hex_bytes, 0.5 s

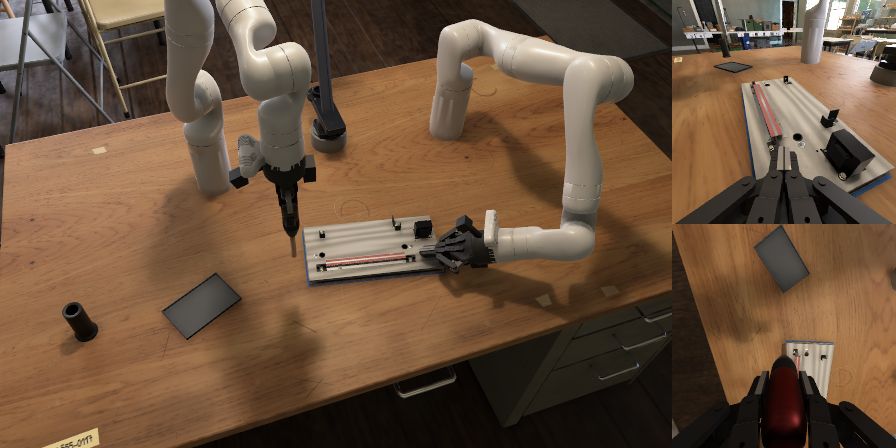R -91 828 716, 0 100 0, -16 0 99, 33. L 215 1063 792, -89 41 21, 22 -1 97, 0. Camera 1109, 0 77 63, 100 0 0

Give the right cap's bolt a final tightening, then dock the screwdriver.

2938638FB7FF8138EBBBC800800800800800800FFF
